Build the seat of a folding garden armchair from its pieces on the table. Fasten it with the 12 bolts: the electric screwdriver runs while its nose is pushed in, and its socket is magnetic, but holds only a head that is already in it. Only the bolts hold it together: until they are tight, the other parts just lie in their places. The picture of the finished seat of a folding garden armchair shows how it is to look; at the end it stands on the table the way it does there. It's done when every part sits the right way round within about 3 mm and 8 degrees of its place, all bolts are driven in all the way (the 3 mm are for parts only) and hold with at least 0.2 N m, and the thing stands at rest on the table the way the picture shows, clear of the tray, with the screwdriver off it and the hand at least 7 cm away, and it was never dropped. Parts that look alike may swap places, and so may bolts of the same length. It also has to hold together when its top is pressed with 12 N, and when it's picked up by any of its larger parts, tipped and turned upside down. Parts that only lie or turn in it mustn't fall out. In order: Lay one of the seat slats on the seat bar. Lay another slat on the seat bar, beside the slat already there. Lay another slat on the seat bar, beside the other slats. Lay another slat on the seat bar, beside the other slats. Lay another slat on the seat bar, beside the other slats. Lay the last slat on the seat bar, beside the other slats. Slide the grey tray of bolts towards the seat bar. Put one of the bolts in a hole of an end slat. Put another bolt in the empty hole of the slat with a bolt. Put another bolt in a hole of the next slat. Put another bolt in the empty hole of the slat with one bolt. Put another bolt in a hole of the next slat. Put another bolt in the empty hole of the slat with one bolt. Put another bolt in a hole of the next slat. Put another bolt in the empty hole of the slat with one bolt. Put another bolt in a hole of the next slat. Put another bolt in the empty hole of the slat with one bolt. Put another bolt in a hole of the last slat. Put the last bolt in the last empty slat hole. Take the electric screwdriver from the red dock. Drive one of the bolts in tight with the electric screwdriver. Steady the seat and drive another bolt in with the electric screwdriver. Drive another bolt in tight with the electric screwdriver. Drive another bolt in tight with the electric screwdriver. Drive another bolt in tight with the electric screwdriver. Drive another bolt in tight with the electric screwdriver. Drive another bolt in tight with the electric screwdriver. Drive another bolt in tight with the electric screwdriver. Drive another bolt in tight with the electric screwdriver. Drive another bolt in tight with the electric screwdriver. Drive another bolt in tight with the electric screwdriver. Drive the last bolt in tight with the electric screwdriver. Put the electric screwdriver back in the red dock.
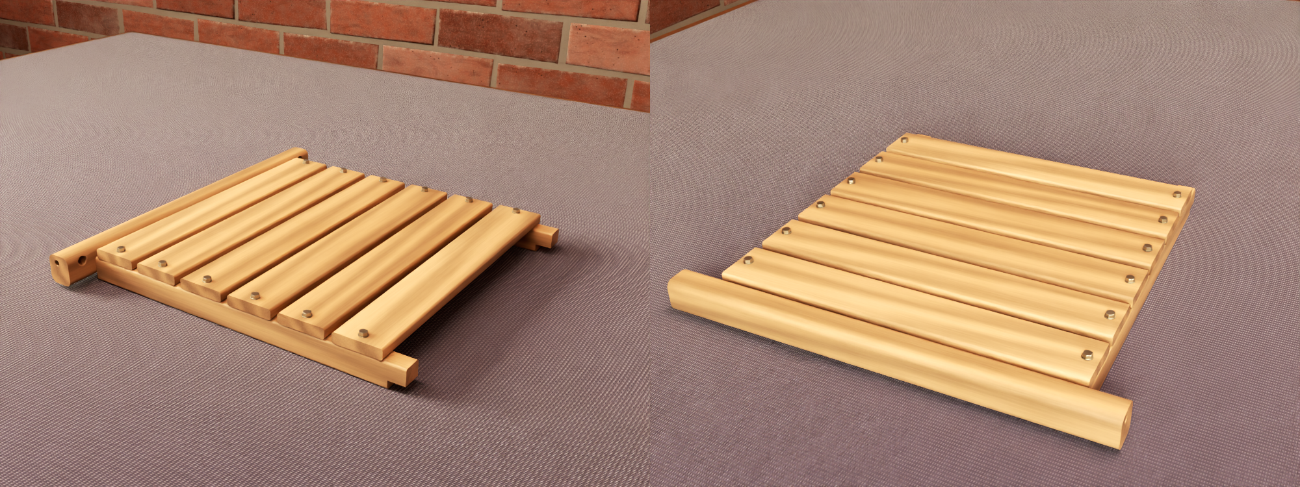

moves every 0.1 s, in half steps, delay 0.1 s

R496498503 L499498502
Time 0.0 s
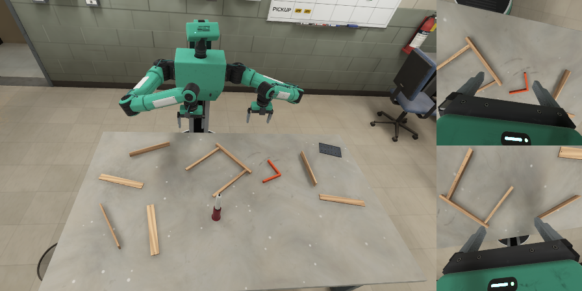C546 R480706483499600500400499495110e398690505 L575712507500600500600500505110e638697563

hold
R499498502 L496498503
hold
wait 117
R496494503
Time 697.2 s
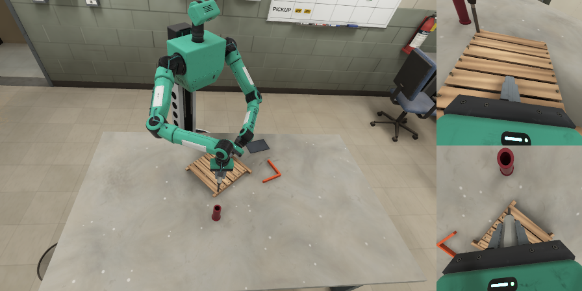C546 R520740426500600500400500495027e439695470 L530770477439556444432500573000e584734598

hold
hold
hold
hold
hold
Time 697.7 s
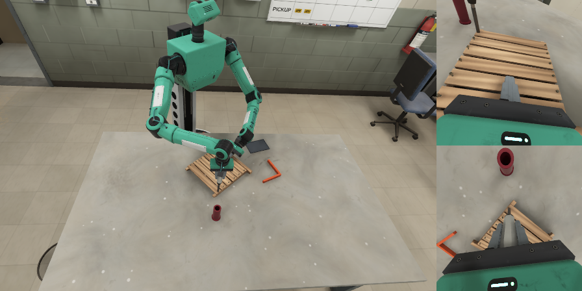C546 R520740426500600500400500495027e439695470 L530770477439556444432500573000e584734598

hold
hold
hold
hold
hold
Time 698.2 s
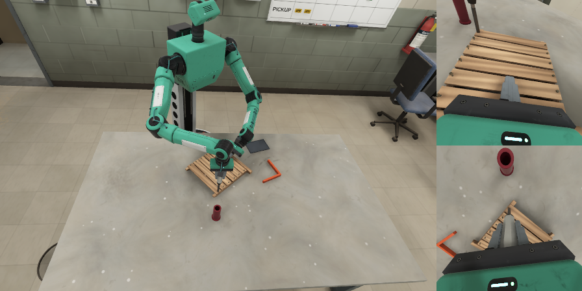C546 R520740426500600500400500495027e439695470 L530770477439556444432500573000e584734598

hold
hold
hold
hold
hold
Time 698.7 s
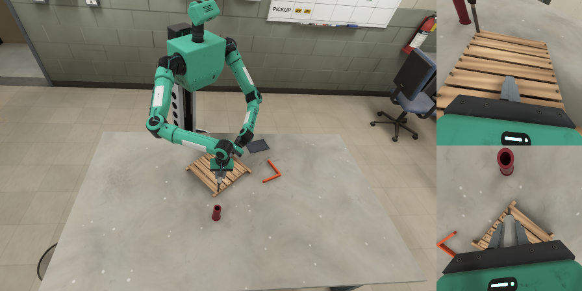C546 R520740426500600500400500495027e439695470 L530770477439556444432500573000e584734598

hold
hold
hold
hold
hold
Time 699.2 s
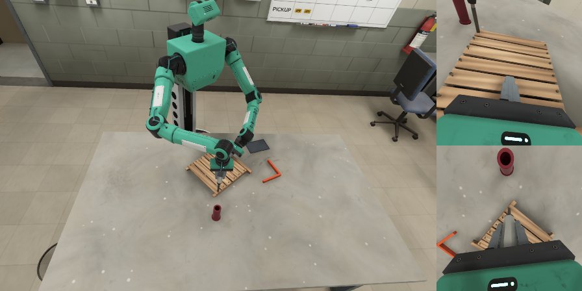C546 R520740426500600500400500495027e439695470 L530770477439556444432500573000e584734598

hold
hold
hold
R501508503
R501504503
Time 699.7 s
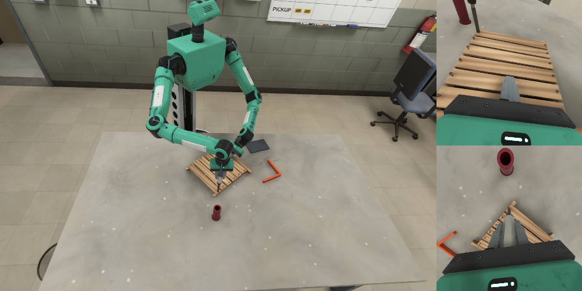C546 R520740426500600500400500495027e439695470 L530770477439556444432500573000e584734598

R499496502
R499488502
R501480503
R505470507
R516470517499500502500
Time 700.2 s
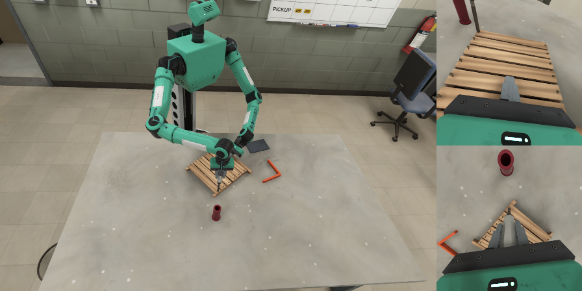C546 R521736426500600500400500495027e440694470 L530770477439556444432500573000e584734599

R527480527
R529490526 L502514505
R521496520
R512498513 L500516504
L500516504
